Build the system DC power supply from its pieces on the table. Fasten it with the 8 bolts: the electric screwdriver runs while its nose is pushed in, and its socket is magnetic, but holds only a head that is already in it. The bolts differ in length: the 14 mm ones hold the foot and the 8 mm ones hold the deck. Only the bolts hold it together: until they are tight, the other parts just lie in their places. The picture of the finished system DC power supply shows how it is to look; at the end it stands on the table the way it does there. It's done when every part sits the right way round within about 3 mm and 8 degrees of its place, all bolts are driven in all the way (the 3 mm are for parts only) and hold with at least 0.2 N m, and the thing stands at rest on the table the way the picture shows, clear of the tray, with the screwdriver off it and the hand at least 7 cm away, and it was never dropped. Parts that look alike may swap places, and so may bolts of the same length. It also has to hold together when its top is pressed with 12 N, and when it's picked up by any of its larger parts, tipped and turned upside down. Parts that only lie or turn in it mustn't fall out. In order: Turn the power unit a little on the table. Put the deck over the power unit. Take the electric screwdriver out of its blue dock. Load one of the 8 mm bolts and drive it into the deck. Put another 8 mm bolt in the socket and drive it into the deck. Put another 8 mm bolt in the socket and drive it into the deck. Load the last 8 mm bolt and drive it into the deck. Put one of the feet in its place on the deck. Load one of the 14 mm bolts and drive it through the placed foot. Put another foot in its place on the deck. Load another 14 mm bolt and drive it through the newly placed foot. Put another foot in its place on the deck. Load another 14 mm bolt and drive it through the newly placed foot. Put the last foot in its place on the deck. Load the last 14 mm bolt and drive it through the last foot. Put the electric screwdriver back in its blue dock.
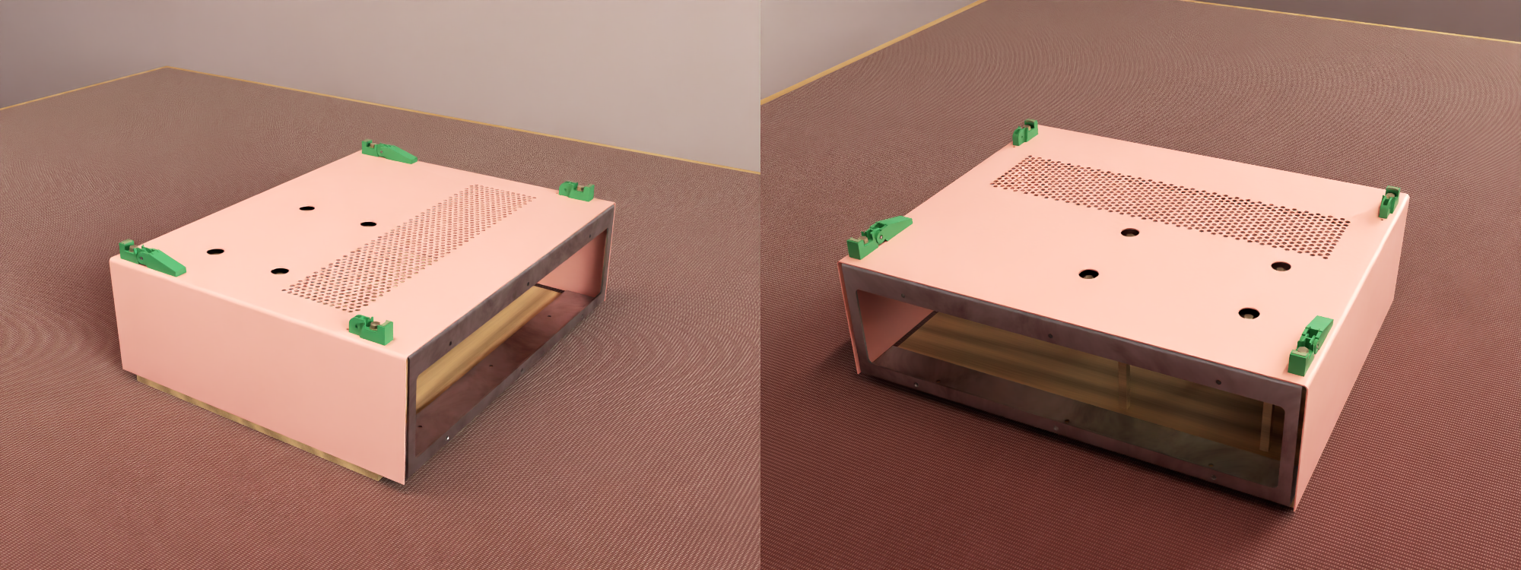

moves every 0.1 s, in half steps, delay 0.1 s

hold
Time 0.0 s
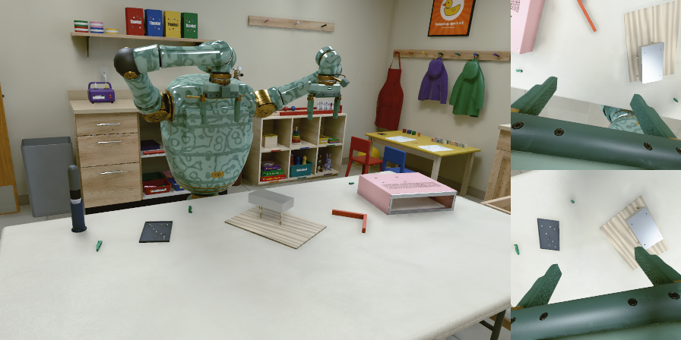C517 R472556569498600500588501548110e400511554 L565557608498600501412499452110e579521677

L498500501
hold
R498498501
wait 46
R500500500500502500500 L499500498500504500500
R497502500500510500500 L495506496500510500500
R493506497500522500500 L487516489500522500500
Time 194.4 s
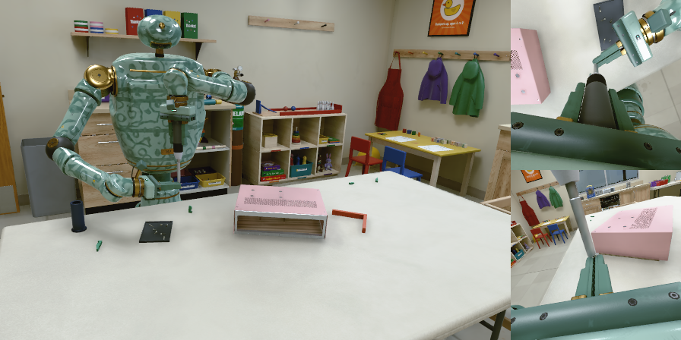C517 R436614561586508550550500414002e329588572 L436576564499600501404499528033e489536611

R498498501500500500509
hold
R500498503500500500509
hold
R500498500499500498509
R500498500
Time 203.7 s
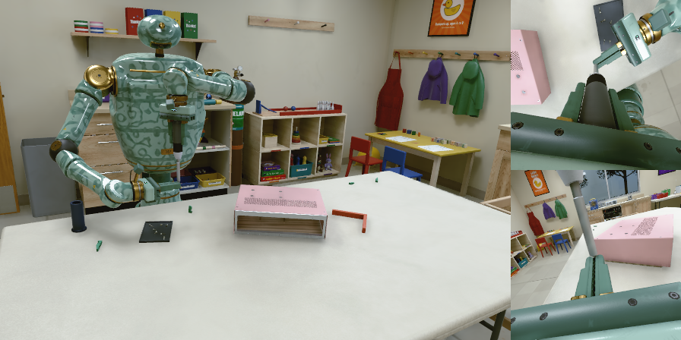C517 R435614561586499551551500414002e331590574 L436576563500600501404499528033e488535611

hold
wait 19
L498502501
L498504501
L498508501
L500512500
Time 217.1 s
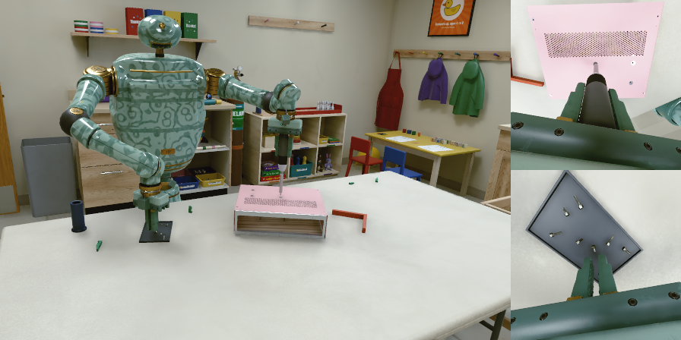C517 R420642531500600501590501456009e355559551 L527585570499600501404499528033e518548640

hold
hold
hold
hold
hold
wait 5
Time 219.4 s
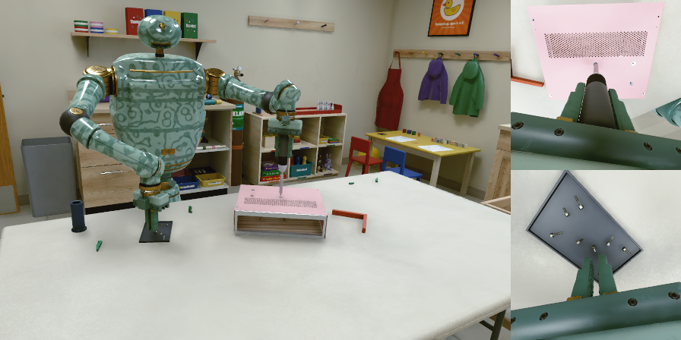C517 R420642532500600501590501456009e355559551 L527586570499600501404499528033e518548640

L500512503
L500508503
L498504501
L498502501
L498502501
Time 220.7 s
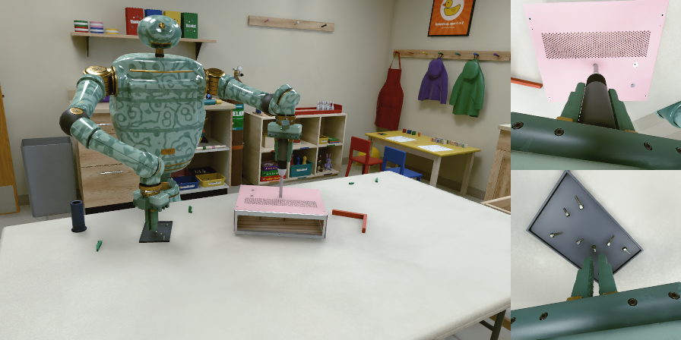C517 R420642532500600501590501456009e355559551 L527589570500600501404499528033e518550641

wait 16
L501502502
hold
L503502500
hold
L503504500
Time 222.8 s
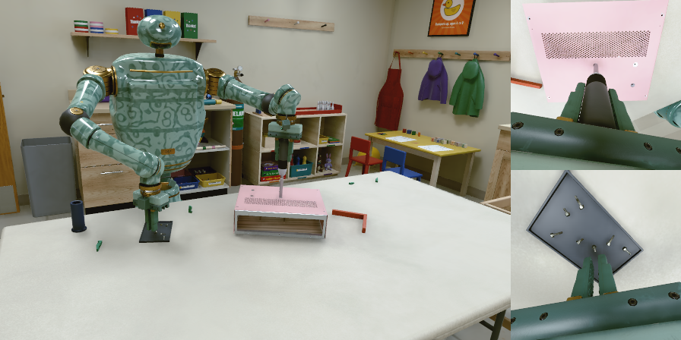C517 R420642532500600501590501456009e355559551 L527589570499600501404498528033e518550640

L501504502
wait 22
L501502502
L501496502
L501494502
hold
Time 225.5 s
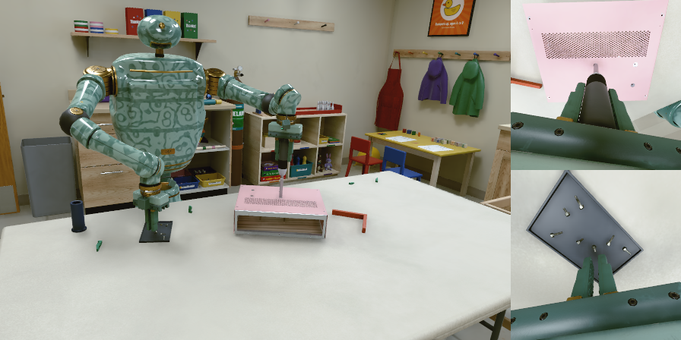C517 R420642532500600501590501456009e355559551 L527589570499600502404499528033e518550641

L500496503
L500498503
L500500500
L500502500
L499504498
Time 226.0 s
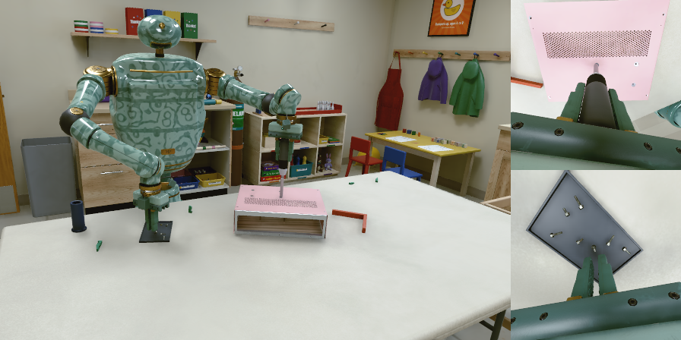C517 R420642532500600501590501456009e355559551 L528589570499600502404499528033e518550641

hold
L500504500
hold
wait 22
L497500500
L497498500
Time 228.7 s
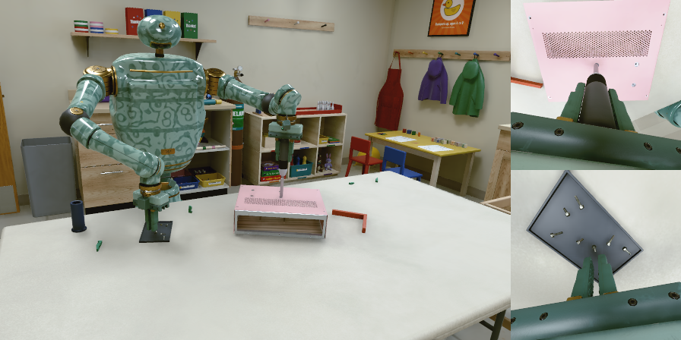C517 R420642532500600501590501456009e355559551 L527589570500600502404499528033e518550640

L497498500
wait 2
L498500501
L498502501
L498504501
hold
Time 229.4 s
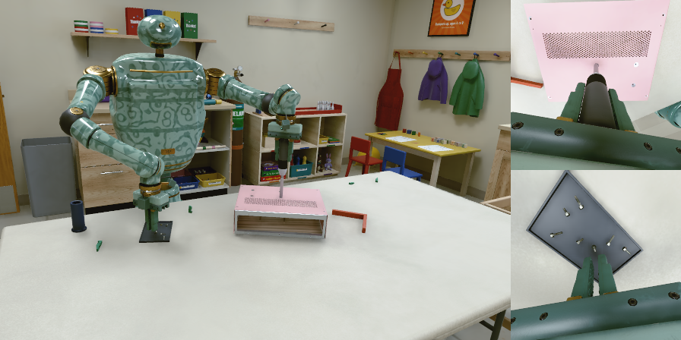C517 R420642532500600501590500456009e355559551 L527589570500600501404500528033e518550641

L500506500
hold
hold
hold
hold
hold
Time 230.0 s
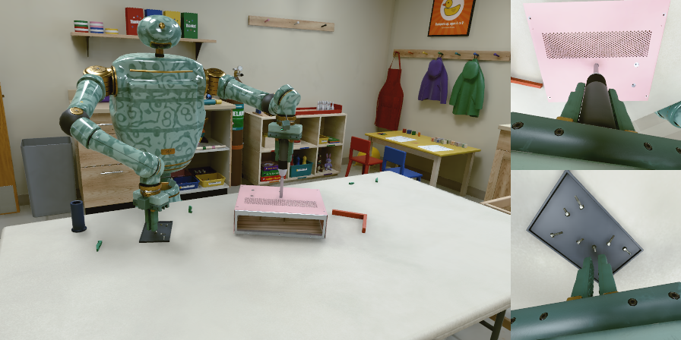C517 R420642532500600501590501456009e355559551 L527589570500600502404499528033e518550640

hold
hold
hold
hold
hold
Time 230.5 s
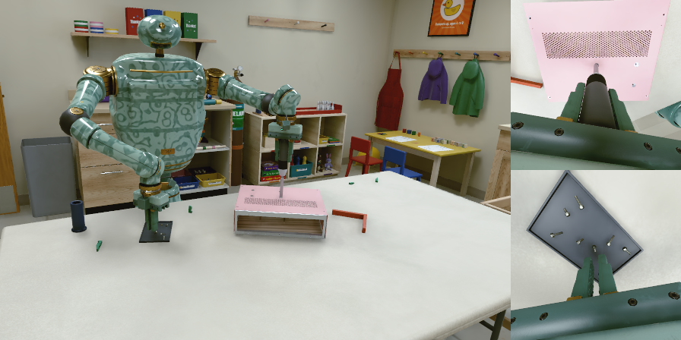C517 R420642532500600501590500456009e355559551 L527589570500600502404499528033e518550640

hold
hold
hold
hold
hold
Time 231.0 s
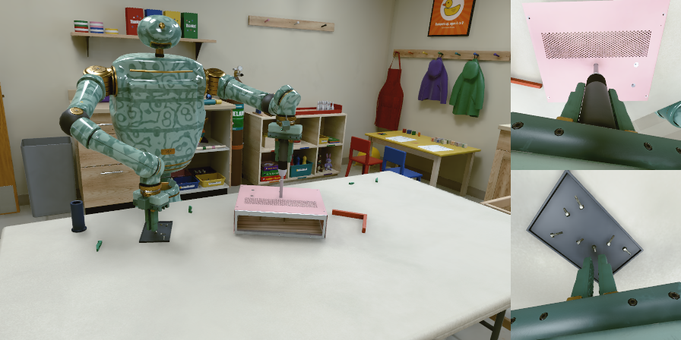C517 R420642532500600501590501456009e355559551 L527590570499600502404499528033e518550640

hold
hold
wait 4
L498496501
L500494500
L501490502
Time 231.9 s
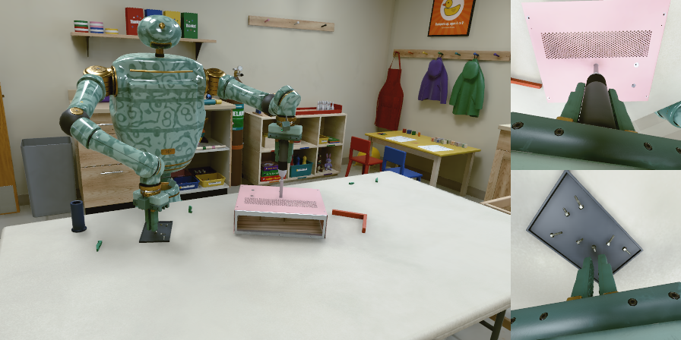C517 R420642531500600501590501456009e355559551 L527590570499600502404499528033e518550641

hold
L500494500
L500496500499500498500
hold
L498498501
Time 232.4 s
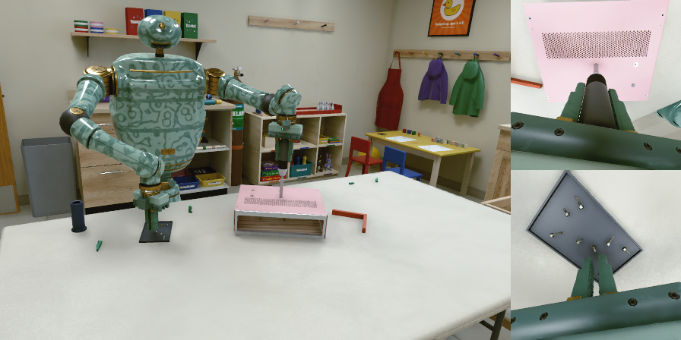C517 R420642531500600501590501456009e355559551 L527589570499600502404499528033e518550641

L498500501
L498502501
hold
hold
hold
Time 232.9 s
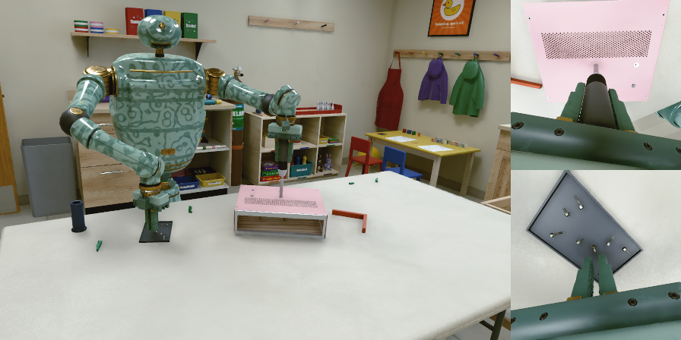C517 R420642532500600501590501456009e355559551 L527590570499600501404499528033e518550641

hold
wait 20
L501498502
L501502502
L500504500
L500506500
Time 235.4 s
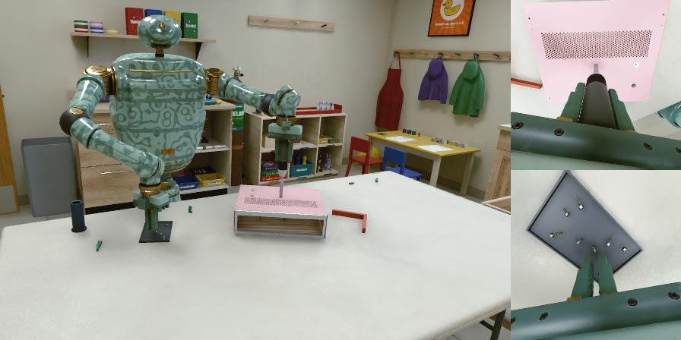C517 R420642532500600501590501456009e355559551 L527590570499600501404499528033e518551641

L500508500
hold
hold
hold
L500506500
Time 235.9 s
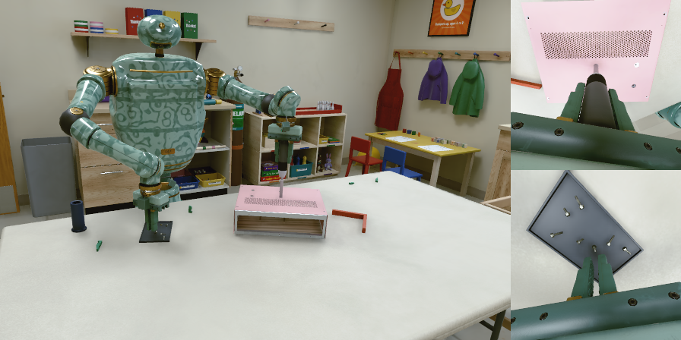C517 R420642532500600501590500456009e355559551 L527590570499600502404499528033e518551641

hold
L500506500
hold
L500506500
hold
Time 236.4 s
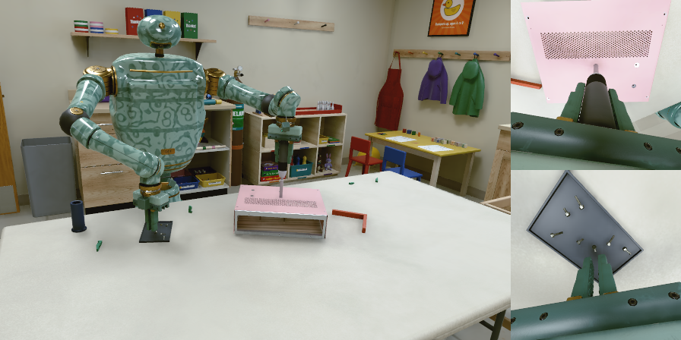C517 R420642532500600501590500456009e355559551 L527591570499600502404499528033e518551641

L500508500
hold
L500506500
hold
hold
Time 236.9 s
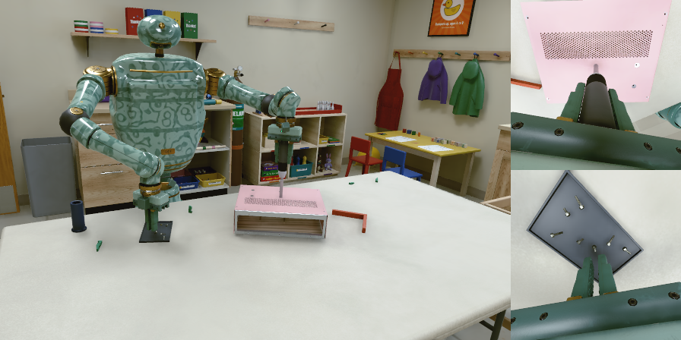C517 R420642532500600501590500456009e355559551 L527591570499600502404499528033e518551641

hold
hold
Le507484507
hold
hold
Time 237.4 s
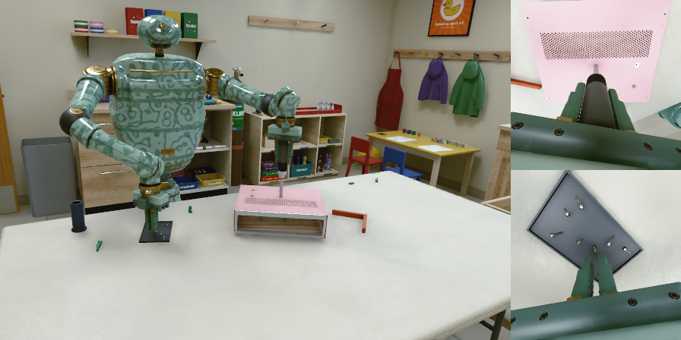C517 R420642532500600501590500456009e355559551 L527591570499600502404499528033e519549641

L500508500
hold
hold
L500506500
hold
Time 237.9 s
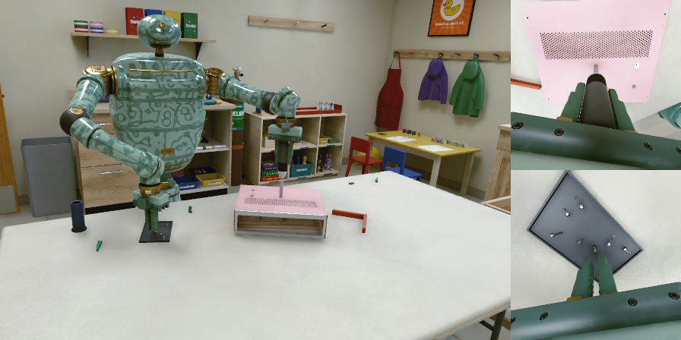C517 R420642532500600501590500456009e355559551 L527591570499600501404499528033e519549641

hold
L500508500
hold
hold
hold
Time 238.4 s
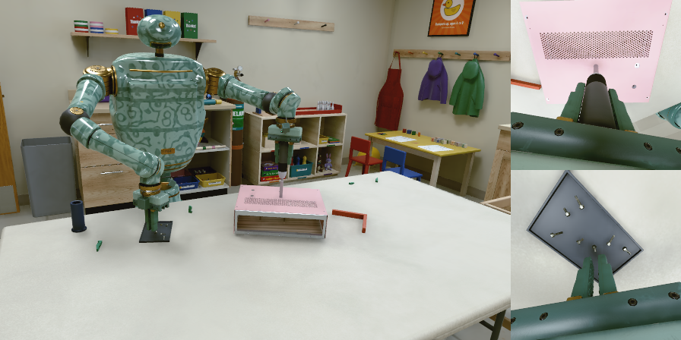C517 R420642532500600501590500456009e355559551 L527591570499600501404499528033e519549642

hold
hold
hold
hold
hold
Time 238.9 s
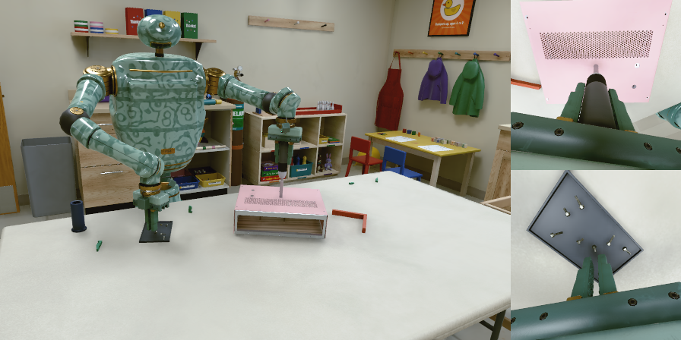C517 R420642532500600501590500456009e355559551 L527591570499600501404499528033e519549641

hold
hold
hold
hold
hold
hold
hold
L500508500
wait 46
R501502502
R501504504
R501510504
R501514504
R502516503
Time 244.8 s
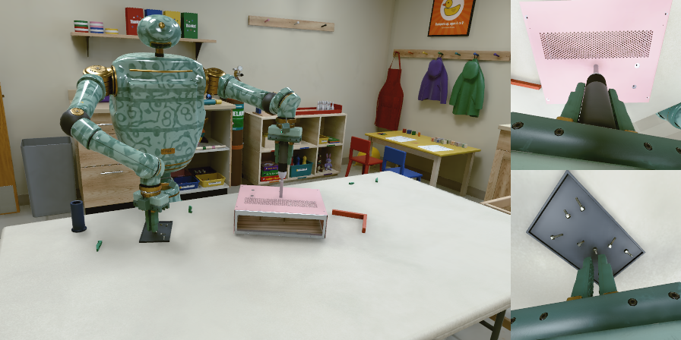C517 R420644532500600501590501456009e355560552 L527591570499600501404499528033e519549641

R502516503
R501512502
R500508500
hold
hold
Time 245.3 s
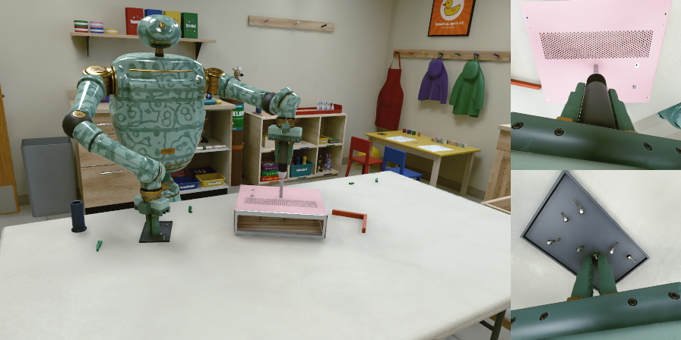C517 R420647533500600501590501456009e356562552 L527591570499600501404499528033e519549641

hold
hold
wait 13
R502498499
R503496498
R503496498
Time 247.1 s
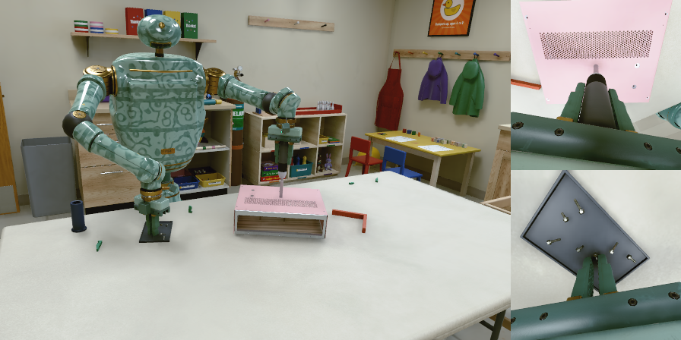C517 R420646533500600501590500456009e356561552 L527591570499600501404499528033e519549641

R503500498
R500504497
hold
R500502500
hold
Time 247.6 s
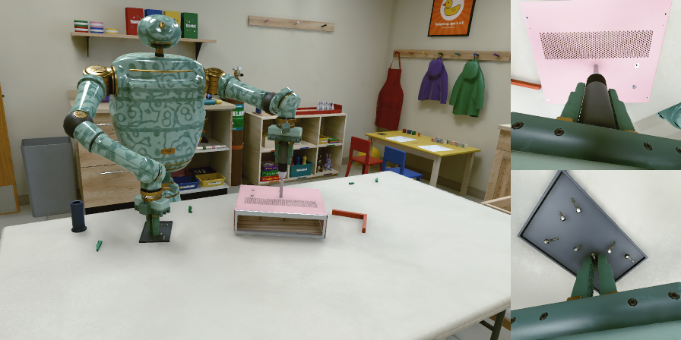C517 R420647532500600501590500456009e357562552 L527591570499600501404499528033e519549641

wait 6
R500502500500500500497
hold
hold
R502500499500500500497
hold
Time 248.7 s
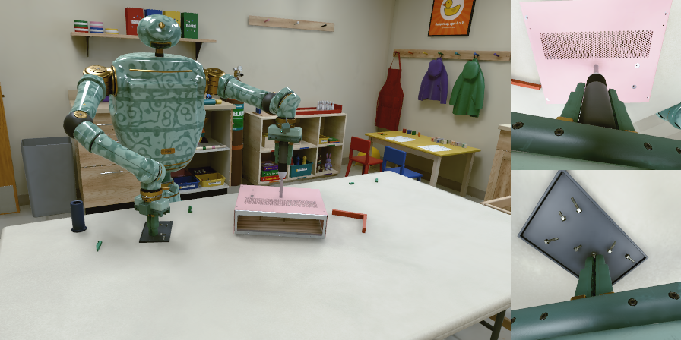C517 R420647532500600501590501456002e357562552 L527591570499600501404499528033e519549642

hold
R500500500500500500509
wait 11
R500500500500500500505
hold
hold
hold
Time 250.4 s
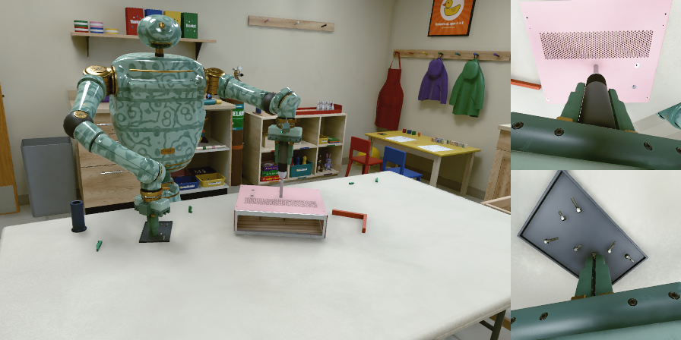C517 R420647532500600501590501456002e357562552 L527591570499600501404499528033e519549641

hold
hold
hold
hold
hold
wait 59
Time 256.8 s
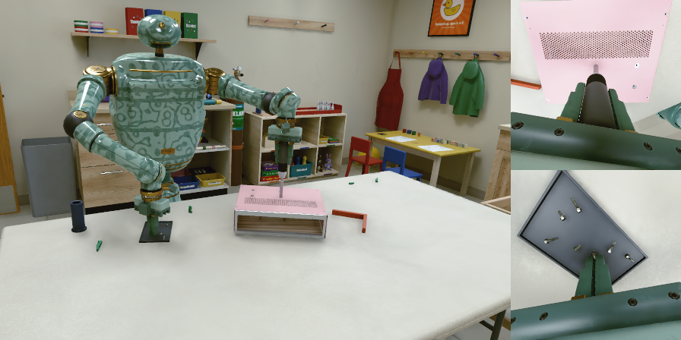C517 R420647532500600501590501456002e357562552 L527591570499600501404499528033e519549642

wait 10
R502496499 L500504500
R502490499 L500502500
R502482503502502496500 L497494500
R503474508506504491500 L497486500
R507466517515508479500 L487478499
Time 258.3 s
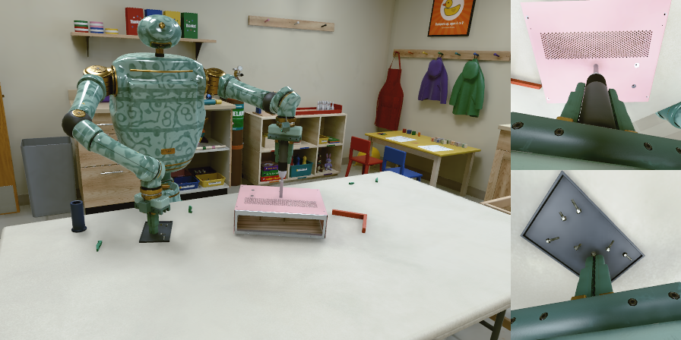C517 R421643533503600503589499455002e354560552 L527591570500600502404499528033e519548641

R514460529524514468500 L472468498
R515460541533520456500 L443468497
R517460544540524449500 L425472495
R519458546546526447500 L408476493
R521456546548524448500 L400476491
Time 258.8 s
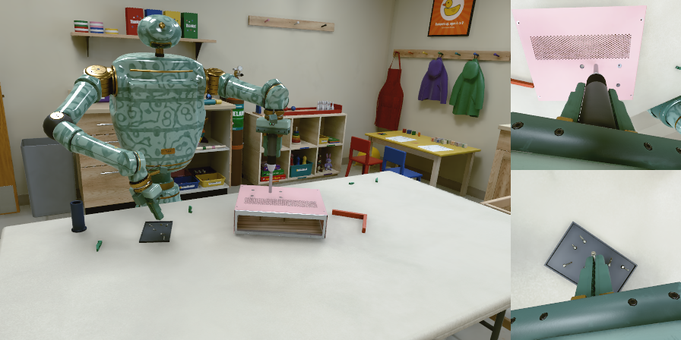C517 R425633542542586527576483437002e336565554 L512584569500600501404500528033e519545640

R519454546551522448500 L395478492
R517454547553520447500 L397476491
R514452547554518448500 L395478492
R513452545556514452500 L394478493
R516454543553510457500 L393482496e468486459
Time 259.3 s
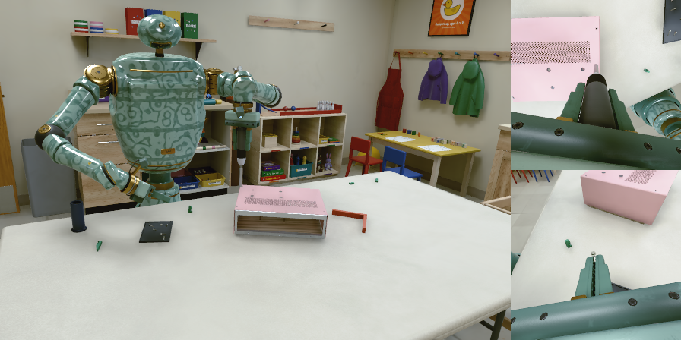C517 R429621553578540548556489418002e326578565 L485578566500600501404500528033e514539632

R523458538546508461500 L395486495
R525470534533506471500 L395486492
R524484530520502483500 L395484492
R522492524510500493500 L394480490
R518496514503500498500 L396478489e441480454
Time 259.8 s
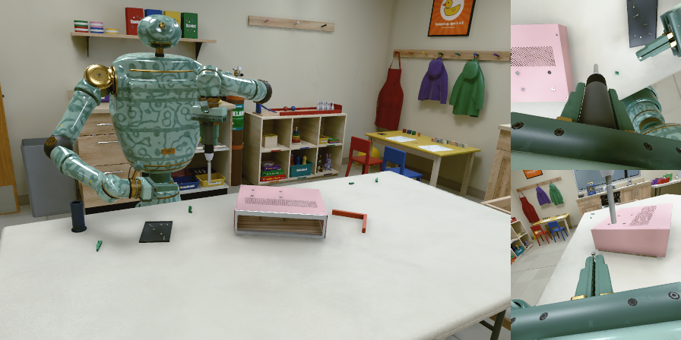C517 R434615561585509551551499414002e329587571 L457575564500600501404500528033e502534619

R510498507 L403476492
R502498503 L412476497
L433480499
L456488500
L477494499498500501500
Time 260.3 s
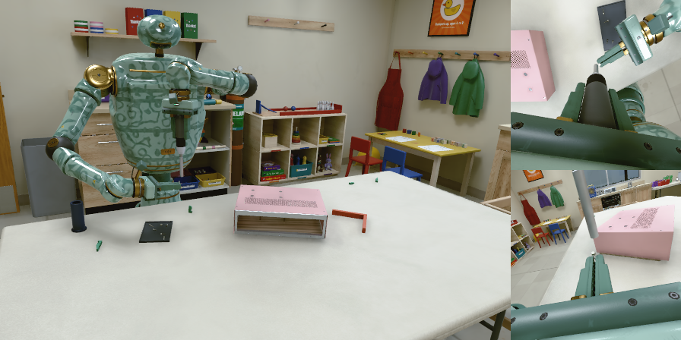C517 R436614562586508551551499414002e329588571 L436570563500600501404500528033e489529611

L492496499
hold
hold
hold
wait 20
L501502504
